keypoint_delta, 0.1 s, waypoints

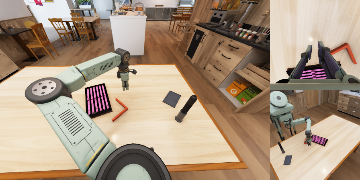R -73 470 500, 0 100 1, 20 1 -98, 18. Base. Head -2 45. Camera 558, 0 71 71, 100 0 0

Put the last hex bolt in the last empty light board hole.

R590504489521499498483499500 B500500500 E499500
